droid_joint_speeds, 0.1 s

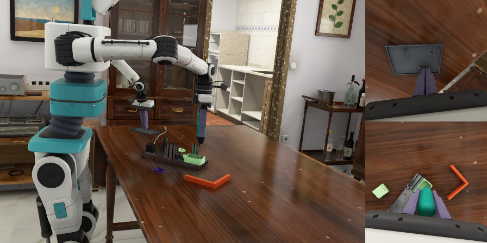R joints 95 5 -110 64 -77 74 -123, 538 -18 916, 1 0 -100, 0 -100 0, 37. L joints 54 95 -97 95 -110 41 -108, 302 627 778, 14 22 -97, -84 54 0, 2. Torso joints 405. Base. Camera 319 -1540 1292, 9 97 -21, 99 -8 7

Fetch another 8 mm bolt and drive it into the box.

[0.05, 0.03, 0.02, 0.03, 0.02, 0.04, 0.00, 1.00, 0.00, 0.00, 0.00, 0.00, 0.00, -0.01, 0.00, 1.00, 0.001, 0.000, 0.000, 0.00]
